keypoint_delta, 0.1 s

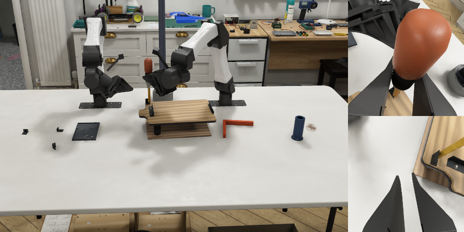R -190 698 1681, 74 67 9, 49 -44 -75, 17. L -110 622 1636, -73 45 52, 57 -3 82, 29. Camera 835, 0 44 90, 100 0 0

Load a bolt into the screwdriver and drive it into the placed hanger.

R500500500498502503503498496 L501500501494500491505500508
